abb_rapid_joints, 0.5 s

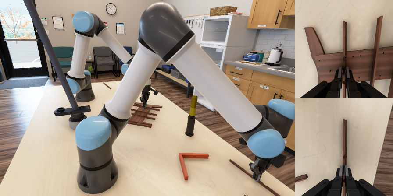R joints -35 29 104 132 90 -131, 620 -652 32, 0 0 -100, 99 10 0, 3. L joints 27 18 119 136 90 161, 446 77 44, 0 0 -100, -71 -70 0, 8. Camera 38 -926 521, 36 85 -37, 92 -38 3
T_ROB_R: MoveAbsJ [-35.3,28.6,103.7,132.1,89.7,-131.1], vmax, fine, tool0;
T_ROB_R: g_MoveTo 3.2;
T_ROB_L: MoveAbsJ [26.6,17.7,118.7,136.2,90.0,161.3], vmax, fine, tool0;
T_ROB_L: g_MoveTo 8.0;

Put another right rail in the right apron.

T_ROB_R: MoveAbsJ [-35.0,23.9,103.3,127.1,89.7,-129.8], vmax, fine, tool0;
T_ROB_R: g_MoveTo 0.2;
T_ROB_L: MoveAbsJ [29.3,9.6,120.9,130.4,90.2,155.6], vmax, fine, tool0;
T_ROB_L: g_MoveTo 9.0;
